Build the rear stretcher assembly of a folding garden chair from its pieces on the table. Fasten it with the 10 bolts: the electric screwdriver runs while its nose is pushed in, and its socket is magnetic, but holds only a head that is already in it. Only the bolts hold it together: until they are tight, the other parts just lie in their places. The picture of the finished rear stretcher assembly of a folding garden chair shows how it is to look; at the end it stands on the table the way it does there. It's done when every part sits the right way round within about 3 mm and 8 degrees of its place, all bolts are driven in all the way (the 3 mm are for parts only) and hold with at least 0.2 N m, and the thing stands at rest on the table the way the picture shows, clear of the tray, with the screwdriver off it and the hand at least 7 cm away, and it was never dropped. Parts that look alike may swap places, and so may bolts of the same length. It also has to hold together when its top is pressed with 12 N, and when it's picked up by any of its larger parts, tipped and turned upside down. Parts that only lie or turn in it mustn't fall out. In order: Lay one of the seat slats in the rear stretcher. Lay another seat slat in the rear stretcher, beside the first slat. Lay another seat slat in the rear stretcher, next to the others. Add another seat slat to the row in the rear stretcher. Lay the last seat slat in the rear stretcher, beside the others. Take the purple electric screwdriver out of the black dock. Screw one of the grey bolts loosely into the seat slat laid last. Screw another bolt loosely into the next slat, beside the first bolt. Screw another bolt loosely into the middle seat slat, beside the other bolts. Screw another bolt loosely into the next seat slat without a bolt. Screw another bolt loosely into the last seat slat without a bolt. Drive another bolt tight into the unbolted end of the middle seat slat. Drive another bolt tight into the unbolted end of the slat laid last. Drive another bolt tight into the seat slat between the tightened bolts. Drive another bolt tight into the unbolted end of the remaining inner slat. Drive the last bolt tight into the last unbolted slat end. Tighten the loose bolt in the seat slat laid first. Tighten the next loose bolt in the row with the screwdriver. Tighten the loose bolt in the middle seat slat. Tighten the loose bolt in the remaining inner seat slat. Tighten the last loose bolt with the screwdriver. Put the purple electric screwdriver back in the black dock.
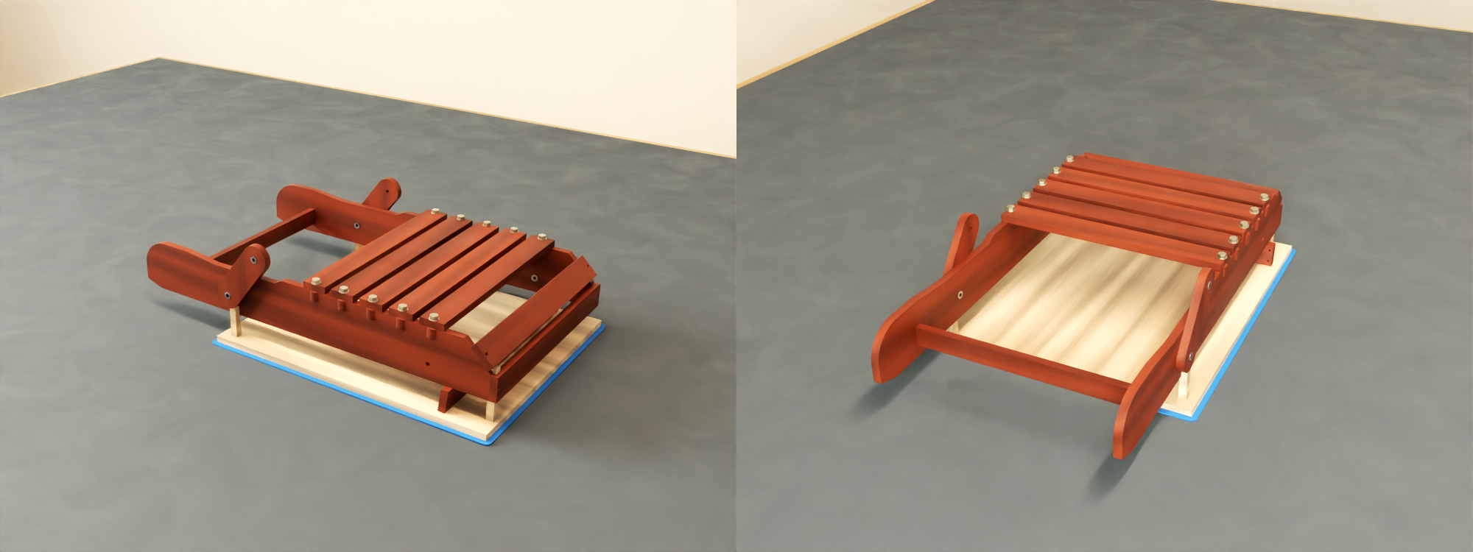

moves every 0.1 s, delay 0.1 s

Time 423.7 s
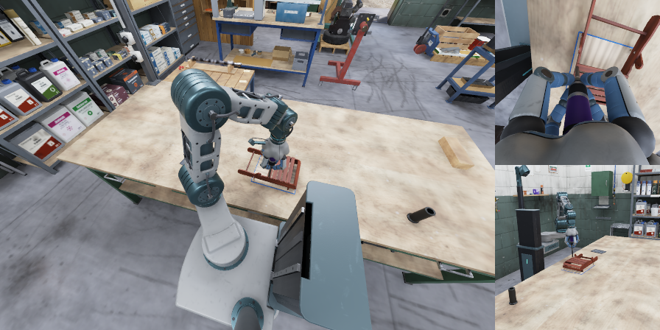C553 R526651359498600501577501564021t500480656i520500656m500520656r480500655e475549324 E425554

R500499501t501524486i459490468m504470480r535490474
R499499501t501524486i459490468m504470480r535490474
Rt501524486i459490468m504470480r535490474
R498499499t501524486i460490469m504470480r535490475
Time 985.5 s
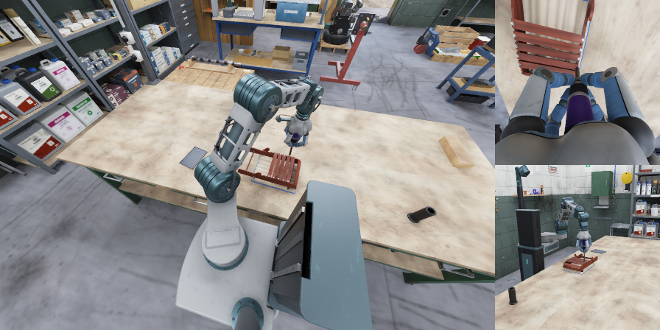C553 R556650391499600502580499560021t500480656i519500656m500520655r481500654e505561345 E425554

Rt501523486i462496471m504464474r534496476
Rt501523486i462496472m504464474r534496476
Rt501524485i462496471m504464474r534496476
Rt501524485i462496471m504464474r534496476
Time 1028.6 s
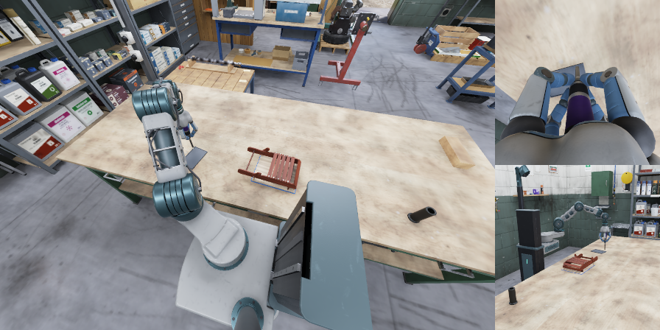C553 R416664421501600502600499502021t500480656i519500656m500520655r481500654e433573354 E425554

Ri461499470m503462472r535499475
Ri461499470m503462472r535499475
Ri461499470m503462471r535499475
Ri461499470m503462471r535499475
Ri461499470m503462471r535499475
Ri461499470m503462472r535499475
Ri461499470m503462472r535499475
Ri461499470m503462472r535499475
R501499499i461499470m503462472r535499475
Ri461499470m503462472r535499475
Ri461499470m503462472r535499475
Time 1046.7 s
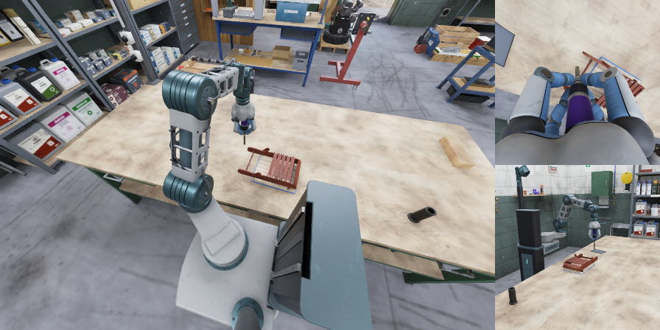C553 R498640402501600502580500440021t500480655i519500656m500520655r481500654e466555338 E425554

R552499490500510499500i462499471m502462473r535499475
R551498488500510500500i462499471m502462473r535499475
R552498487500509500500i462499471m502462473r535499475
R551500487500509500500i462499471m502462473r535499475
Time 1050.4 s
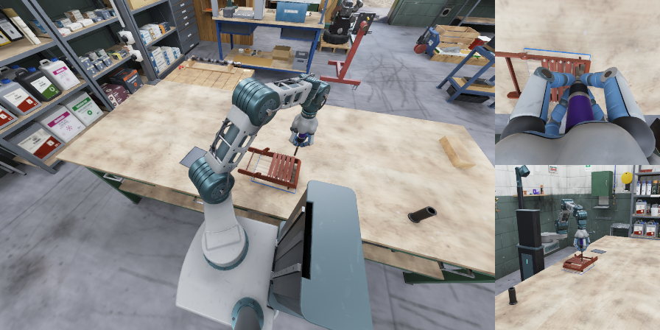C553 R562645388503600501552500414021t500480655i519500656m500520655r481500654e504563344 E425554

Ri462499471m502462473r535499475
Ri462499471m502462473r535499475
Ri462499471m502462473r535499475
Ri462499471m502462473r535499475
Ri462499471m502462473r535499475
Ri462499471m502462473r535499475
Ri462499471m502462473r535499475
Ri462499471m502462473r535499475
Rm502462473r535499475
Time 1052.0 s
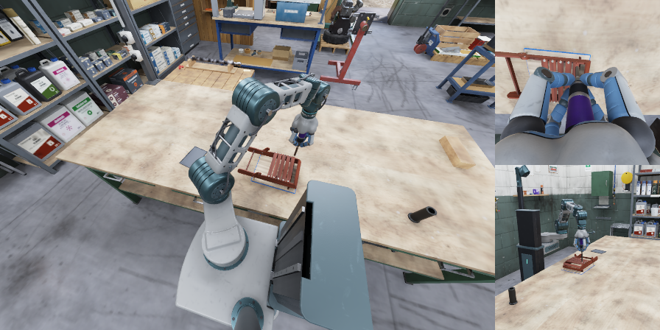C553 R562645388503600501552500414021t500480655i519500656m500520655r481500654e504563344 E425554

R499505505m502462473r535499475
R499504503m502462473r535499475
R499501501m502462472r535499475
Rm502462472r535499475
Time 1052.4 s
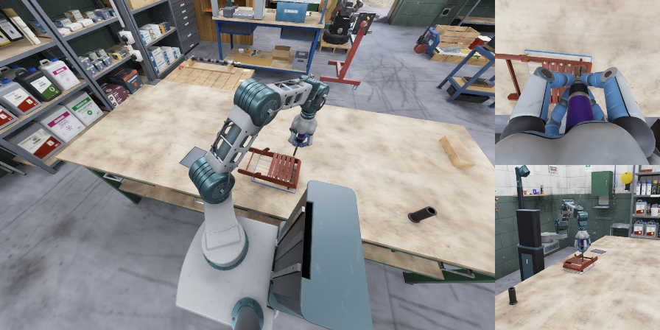C553 R561647389502600501552500414021t500480655i519500656m500520655r481500654e505564345 E425554

Rm502462473r535499475
Rm502462473r535499475
R500499500m502462473r535499475
Rm502462473r535499475
Rm502462472r535499475
Rm502462472r535499475
Rm502462473r535499475
R500500500m502462473r535499475
Rm502462473
Rm502462473
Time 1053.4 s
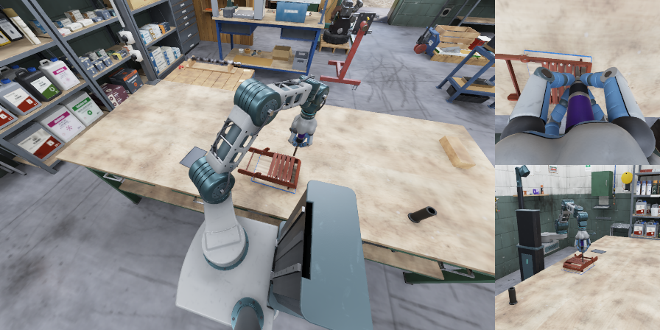C553 R562648389502600501552500414021t500480655i519500656m500520655r481500654e505565345 E425554

R500499500m502462472
Rm502462472
Rm502462473
Rm502462473
Rm502462473
Rm502462472
R500500500m502462472
R500503500m502462473
Rm502462473
Rm502462473
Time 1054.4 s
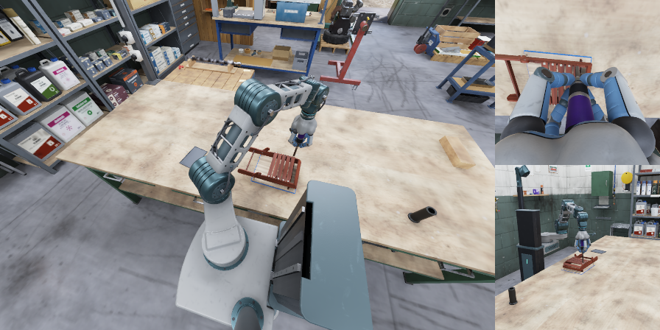C553 R562648389502600501552500414021t500480655i519500656m500520655r481500654e505565346 E425554

R499498500m502462472
Rm502462472
Rm502462473
Rm502462473
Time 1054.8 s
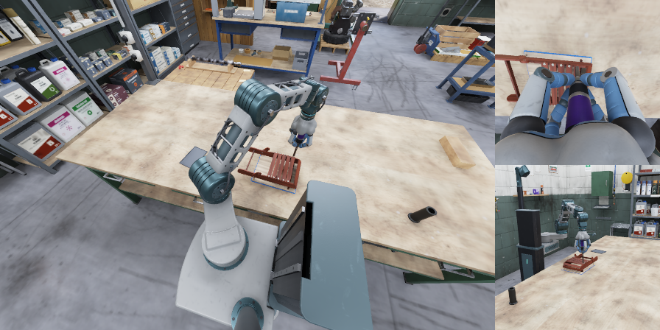C553 R562649389502600501552500414021t500480655i519500656m500520655r481500654e505565346 E425554

Rm502462473
Rm502462472
Rm502462472
Rm502462473
Rm502462473
Rm502462473
Rm502462472
Rm502462472
Rm502462473
Rm502462473
Rm502462473
Rm502462472
Rm502462472
Rm502462473
Rm502462473
Rm502462473
Rm502462472
R499499500m502462472
R499500500m502462473
R499501500m502462473
R500502500m502462473
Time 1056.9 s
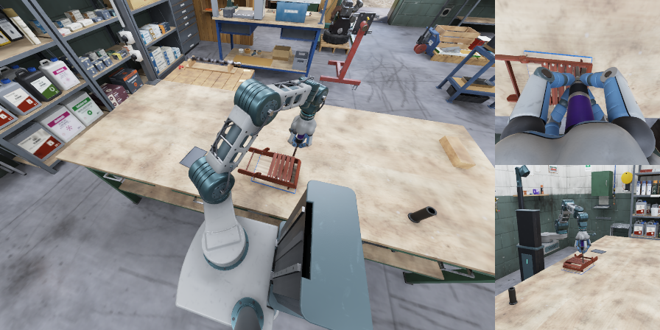C553 R561649389502600501552500414021t500480655i519500656m500520655r481500654e505565346 E425554

R500502500m502462473
Rm502462473
Rm502462473
Rm502462472
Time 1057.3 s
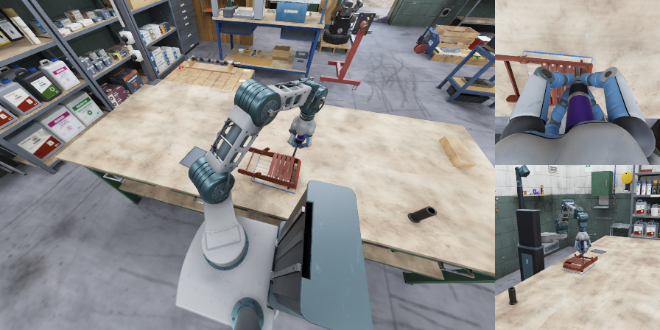C553 R561650389502600501552500414021t500480655i519500656m500520655r481500654e505565346 E425554

Rm502462472
Rm502462473
Rm502462473
Rm502462473
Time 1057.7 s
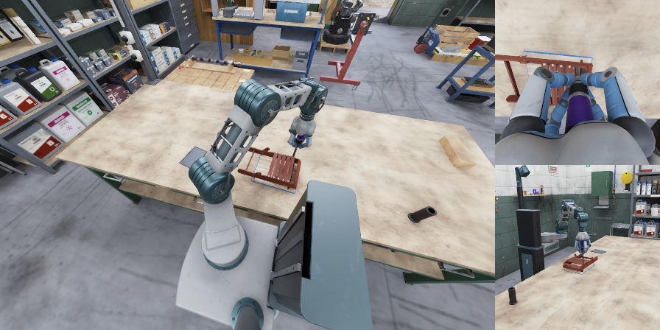C553 R561650389502600501552500414021t500480655i519500656m500520655r481500654e505565346 E425554

Rm502462473
Rm502462473
R501500499m502462472
R502500498m502462472
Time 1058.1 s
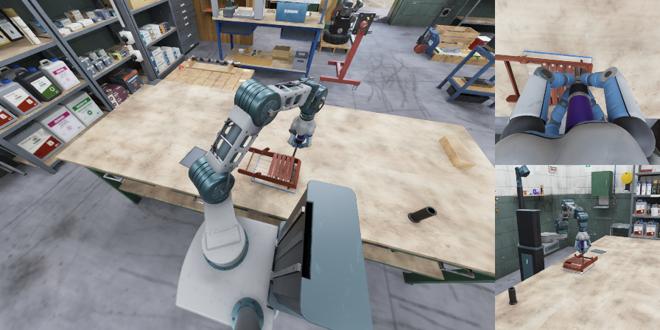C553 R561650389502600501552500414021t500480655i519500656m500520655r481500654e505565346 E425554

Rm502462473
Rm502462473
R500499500m502462472
R501499500m502462472
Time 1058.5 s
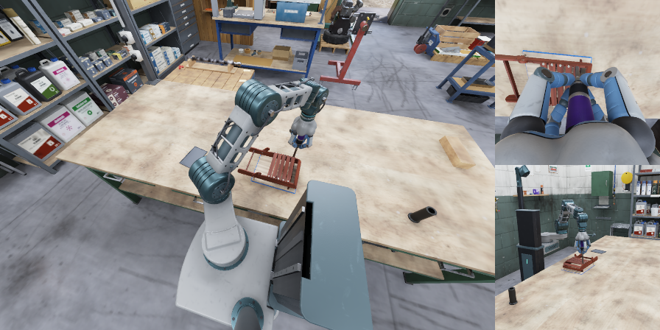C553 R562650389502600501552500414021t500480655i519500656m500520655r481500654e506565346 E425554

R501499501m502462472
R500499502m502462473
R499499502m502462473
R498499500m502462473
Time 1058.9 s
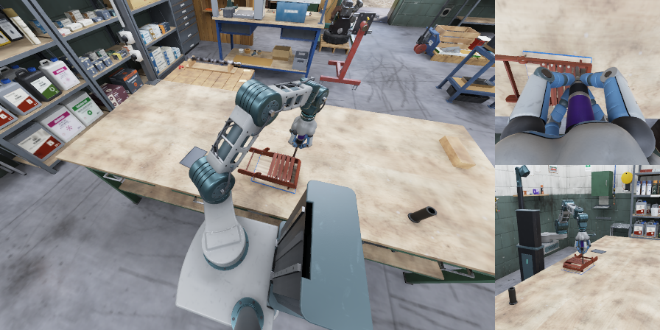C553 R562650389502600501552500414021t500480655i519500656m500520655r481500654e506565346 E425554

R498499499m502462473
R499499498m502462473
R500499498m502462473
Rm502462472
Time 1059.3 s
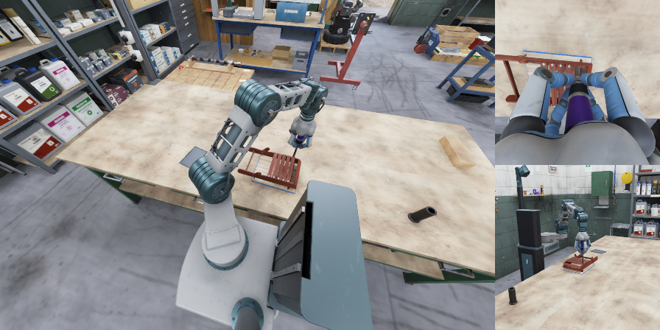C553 R562650389502600501552500414021t500480655i519500656m500520655r481500654e505565346 E425554

R500500500m502462472
Rm502462472
Rm502462473
Rm502462473
Rm502462473
Rm502462472
Rm502462472
Rm502462473
Rm502462473
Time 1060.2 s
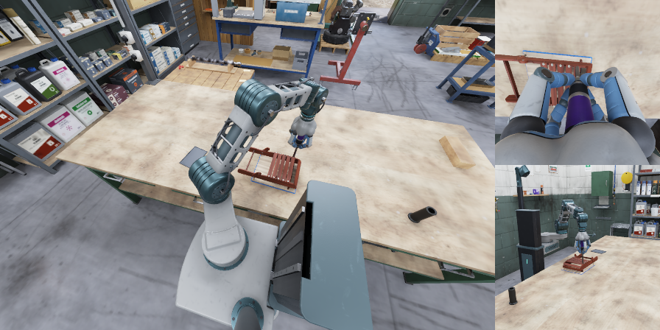C553 R562650389502600501552500414021t500480655i519500656m500520655r481500654e505565346 E425554

R500501500m502462473
R500502500m502462472
R500504500m502462472
R500505500m502462472
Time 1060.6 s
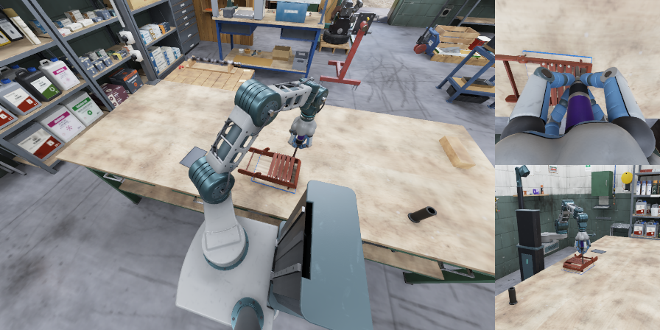C553 R562650389502600501552500414021t500480655i519500656m500520655r481500654e506565346 E425554

R500505499m502462473
Rm502462473
Rm502462473
R500504500m502462472
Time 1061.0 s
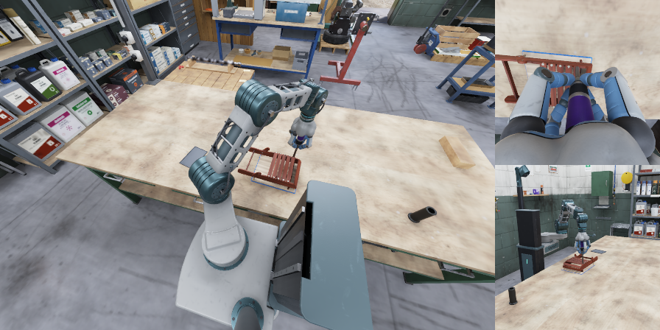C553 R562651389502600502552500415021t500480655i519500656m500520655r481500654e506565346 E425554

Rm502462472
Rm502462472
Rm502462473
R500504500m502462473
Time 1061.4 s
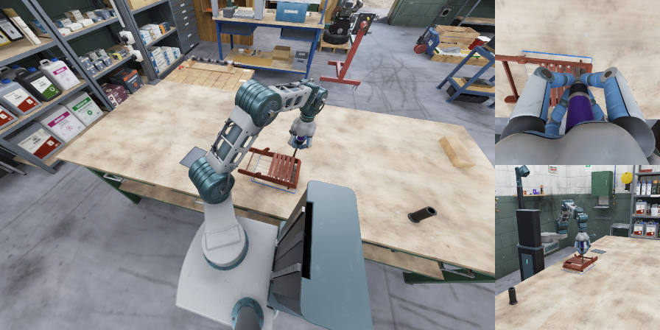C553 R562651389502600502552500414021t500480655i519500656m500520655r481500654e506565346 E425554

Rm502462472
R500504500m502462472
Rm502462472
Rm502462473
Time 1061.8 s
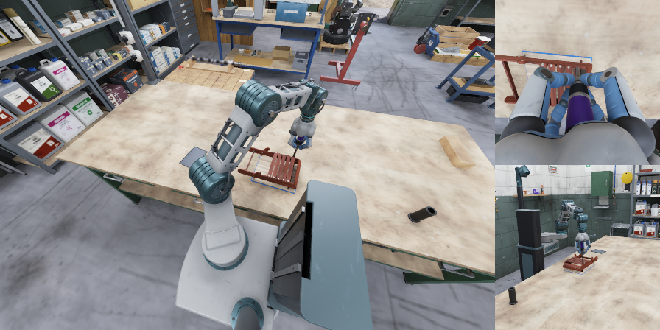C553 R562651389502600501552500414021t500480655i519500656m500520655r481500654e506566346 E425554

Rm502462473
Rm502462472
Rm502462472
R499504500m502462472
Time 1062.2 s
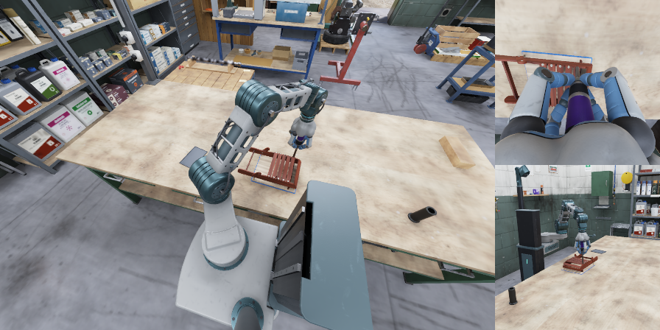C553 R562651389502600501552500414021t500480655i519500656m500520655r481500654e506566346 E425554

Rm502462473
Rm502462473
Rm502462472
Rm502462472
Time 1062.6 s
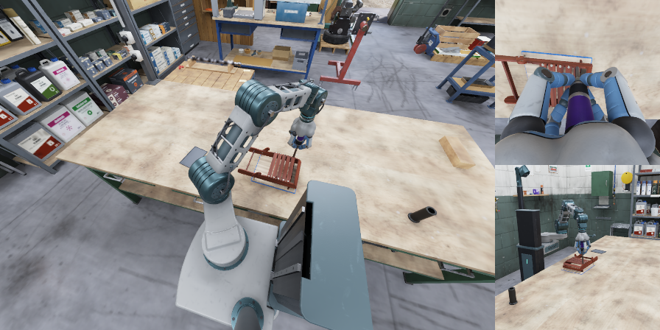C553 R562651389502600501552500414021t500480655i519500656m500520655r481500654e506566346 E425554

Rm502462472
Rm502462473
Rm501462473
R500504500m501462472
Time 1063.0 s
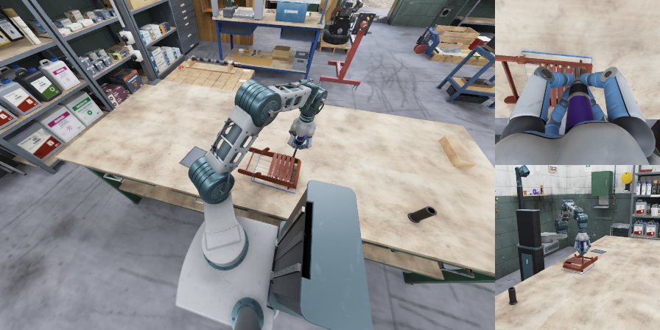C553 R562651389502600501552500414021t500480655i519500656m500520655r481500654e506566346 E425554

Rm501462472
Rm501462472
Rm501462473
Rm501462473
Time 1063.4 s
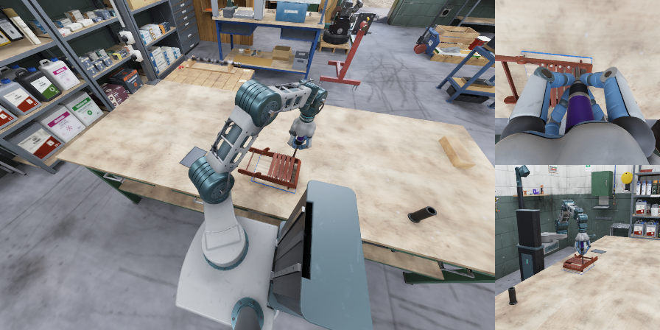C553 R562651389502600501552500414021t500480655i519500656m500520655r481500654e506566346 E425554

Rm501462472
Rm501462472
Rm501462472
Rm501462473
